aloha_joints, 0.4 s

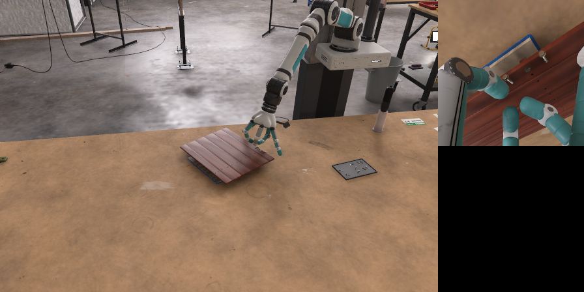R joints 47 61 68 -10 27 20, 565 -578 55, 22 -35 -91, 46 -79 41, 20, tips 0 -18 133, 109 -35 133, 10 15 133, -11 15 133, -112 -37 130. Torso joints 672. Base. Camera 1743 -894 864, -82 11 -56, 14 99 0
[0.827, 1.070, 1.193, -0.178, 0.471, 0.350, 0.13, 0.000, -0.018, 0.133, 0.109, -0.035, 0.133, 0.010, 0.015, 0.133, -0.011, 0.015, 0.133, -0.112, -0.037, 0.130, 0.672, 0.000, 0.000, 0.000]

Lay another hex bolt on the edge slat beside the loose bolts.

[0.827, 1.068, 1.190, -0.176, 0.478, 0.348, 0.12, 0.000, -0.018, 0.133, 0.112, -0.036, 0.131, 0.011, 0.014, 0.133, -0.011, 0.014, 0.133, -0.112, -0.037, 0.129, 0.672, 0.000, 0.000, 0.000]
